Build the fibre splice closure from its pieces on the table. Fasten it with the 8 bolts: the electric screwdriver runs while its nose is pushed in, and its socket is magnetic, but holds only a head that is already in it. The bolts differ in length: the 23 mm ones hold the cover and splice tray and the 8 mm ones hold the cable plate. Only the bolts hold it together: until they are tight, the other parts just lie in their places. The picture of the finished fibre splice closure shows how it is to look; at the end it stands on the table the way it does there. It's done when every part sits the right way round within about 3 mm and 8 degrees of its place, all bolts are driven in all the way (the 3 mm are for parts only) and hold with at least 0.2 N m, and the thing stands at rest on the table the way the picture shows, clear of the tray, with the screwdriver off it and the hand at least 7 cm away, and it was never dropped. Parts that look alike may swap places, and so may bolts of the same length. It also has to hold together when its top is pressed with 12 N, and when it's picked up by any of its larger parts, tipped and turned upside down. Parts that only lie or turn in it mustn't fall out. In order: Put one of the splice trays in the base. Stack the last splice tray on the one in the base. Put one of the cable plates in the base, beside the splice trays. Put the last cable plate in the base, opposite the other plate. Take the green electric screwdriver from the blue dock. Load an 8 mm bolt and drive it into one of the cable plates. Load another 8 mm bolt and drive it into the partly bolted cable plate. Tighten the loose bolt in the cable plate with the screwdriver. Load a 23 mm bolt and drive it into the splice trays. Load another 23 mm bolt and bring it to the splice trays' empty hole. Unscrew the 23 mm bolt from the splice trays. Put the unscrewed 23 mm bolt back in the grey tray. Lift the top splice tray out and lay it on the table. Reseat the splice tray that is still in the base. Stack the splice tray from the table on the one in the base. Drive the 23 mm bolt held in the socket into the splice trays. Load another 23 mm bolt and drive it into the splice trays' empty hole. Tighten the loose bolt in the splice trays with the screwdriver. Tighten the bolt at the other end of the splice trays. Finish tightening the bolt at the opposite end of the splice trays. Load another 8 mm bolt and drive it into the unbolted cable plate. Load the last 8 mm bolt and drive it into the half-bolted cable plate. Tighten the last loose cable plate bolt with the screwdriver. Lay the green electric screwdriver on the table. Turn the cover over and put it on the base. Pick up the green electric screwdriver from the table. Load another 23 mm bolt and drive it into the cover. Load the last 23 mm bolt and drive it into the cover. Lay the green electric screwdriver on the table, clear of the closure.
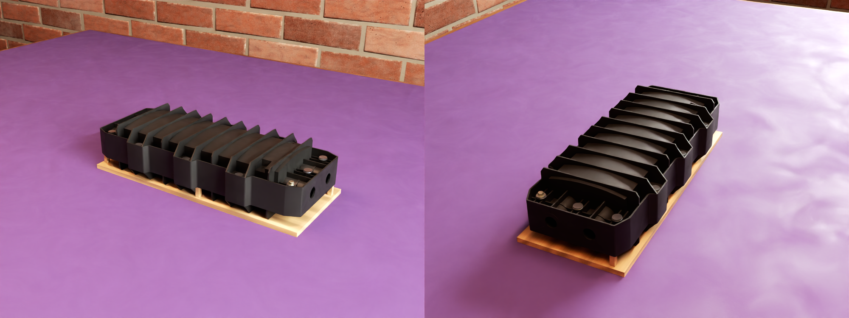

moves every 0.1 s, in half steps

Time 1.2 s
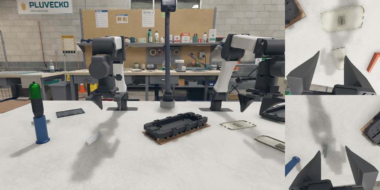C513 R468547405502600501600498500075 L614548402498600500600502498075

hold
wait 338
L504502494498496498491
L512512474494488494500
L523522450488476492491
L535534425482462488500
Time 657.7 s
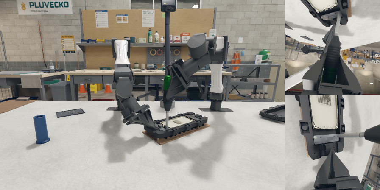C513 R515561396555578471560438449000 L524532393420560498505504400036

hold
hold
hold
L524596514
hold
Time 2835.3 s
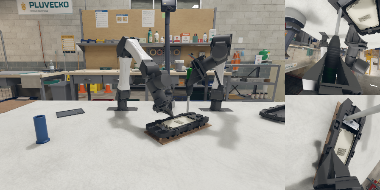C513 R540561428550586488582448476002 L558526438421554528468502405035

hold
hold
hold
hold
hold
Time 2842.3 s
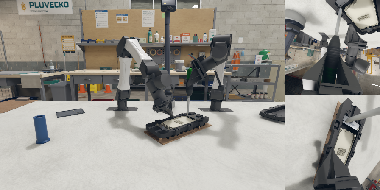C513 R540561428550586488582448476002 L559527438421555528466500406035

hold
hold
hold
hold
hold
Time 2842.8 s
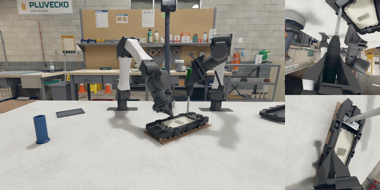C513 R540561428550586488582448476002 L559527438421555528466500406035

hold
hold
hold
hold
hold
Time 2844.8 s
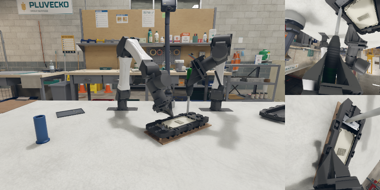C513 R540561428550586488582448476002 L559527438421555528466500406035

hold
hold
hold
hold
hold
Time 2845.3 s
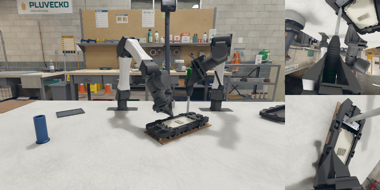C513 R540561428550586488582448476002 L559527438421555528466500406035

hold
hold
hold
hold
hold
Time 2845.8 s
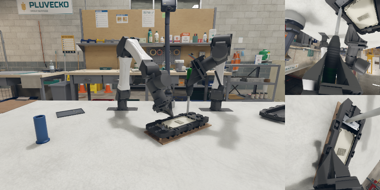C513 R540561428550586488582448476002 L559527438421555528466500406035

hold
hold
L488470502498502512500
L488470504502500510500
hold
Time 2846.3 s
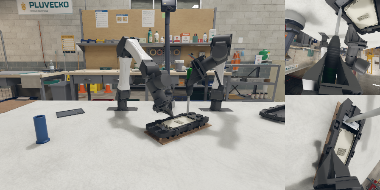C513 R540561428550586488582448476002 L559527438421555528466500406035

L488470502500500512500
L488470500498502512500
hold
hold
hold
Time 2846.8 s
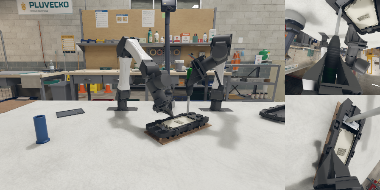C513 R540561428550586488582448476002 L559527438421555528466500406035

hold
hold
hold
hold
hold
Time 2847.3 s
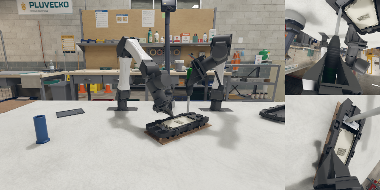C513 R540561428550586488582448476002 L559527438421555528466500406035

hold
hold
hold
hold
hold
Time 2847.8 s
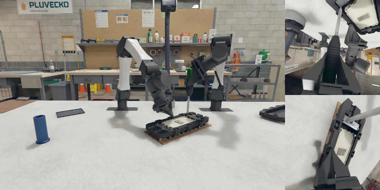C513 R540561428550586488582448476002 L559527438421555528466500406035

hold
hold
hold
hold
hold
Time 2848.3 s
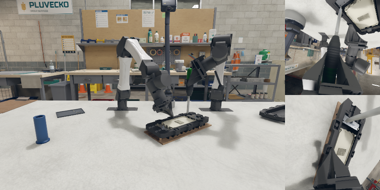C513 R540561428550586488582448476002 L559527438421555528466500406035

hold
hold
hold
hold
hold
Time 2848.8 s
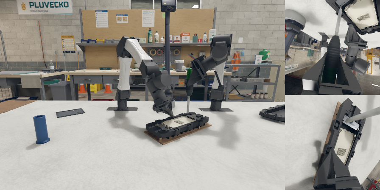C513 R540561428550586488582448476002 L559526438421555528466500406035

hold
hold
hold
hold
hold
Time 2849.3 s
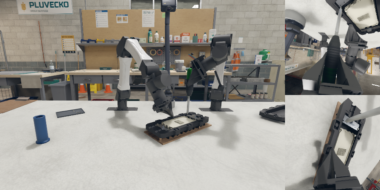C513 R540561428550586488582448476002 L559526438421555528466500406035

hold
hold
hold
hold
hold
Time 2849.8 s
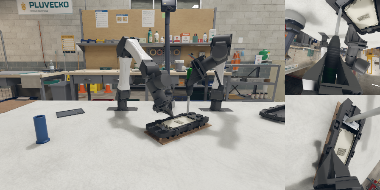C513 R540561428550586488582448476002 L559526438421555528466500406035

hold
hold
hold
hold
hold
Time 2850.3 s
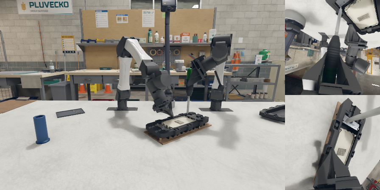C513 R540561428550586488582448476002 L559526438421555528466500406035

hold
hold
hold
hold
hold
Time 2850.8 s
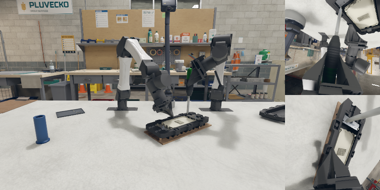C513 R540561428550586488582448476002 L559526438421555528466500406035

hold
hold
hold
hold
hold
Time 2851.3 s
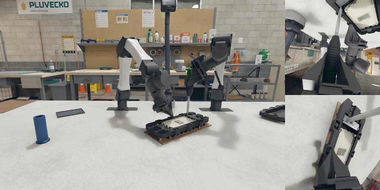C513 R540561428550586488582448476002 L559526438421555528466500406035

hold
hold
hold
hold
hold
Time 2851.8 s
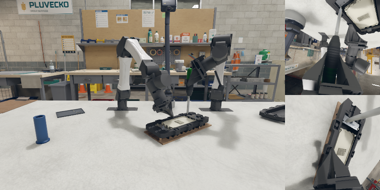C513 R540561428550586488582448476002 L559526438421555528466500406035

hold
hold
hold
hold
hold
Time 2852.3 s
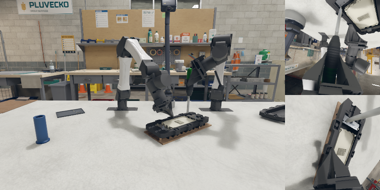C513 R540561428550586488582448476002 L559526438421555528466500406035

hold
hold
hold
hold
hold
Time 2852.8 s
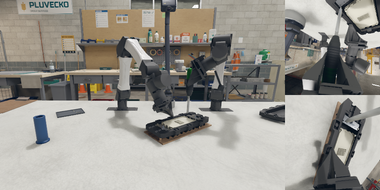C513 R540561428550586488582448476002 L559526438421555528466500406035

hold
hold
hold
L486478498500502512500
L486486496502502510500
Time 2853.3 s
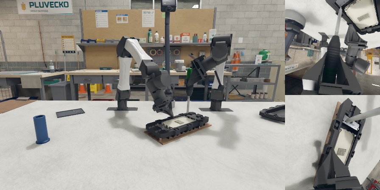C513 R540561428550586488582448476002 L559526438421555528466500406035

L484492496504502508500
L484494496506502508500
L486496496506502508500
L488496498506502506500
L490496498506502506500
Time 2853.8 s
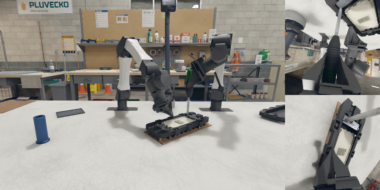C513 R540561428550586488582448476002 L558528438422555530466503406035

L492500500506502504500
L494502498508502502500
L494506498
hold
hold
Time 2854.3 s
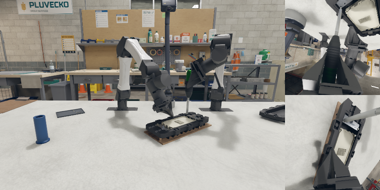C513 R540561428550586488582448476002 L558529438422554531466504406035

hold
hold
hold
hold
hold
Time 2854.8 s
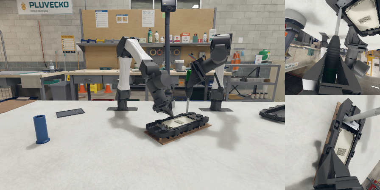C513 R540561428550586488582448476002 L558529438422554531466504406035

hold
hold
hold
hold
hold
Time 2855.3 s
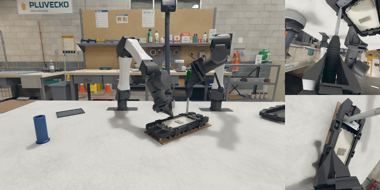C513 R540561428550586488582448476002 L558528438422554531466504406035

hold
hold
L496506498506500500500
hold
hold
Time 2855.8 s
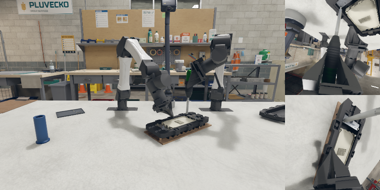C513 R540561428550586488582448476002 L558528438422554531466504406035

hold
hold
hold
hold
hold
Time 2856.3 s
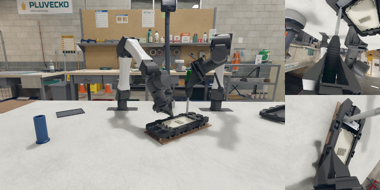C513 R540561428550586488582448476002 L558528438422554531466504406035

hold
hold
hold
hold
hold
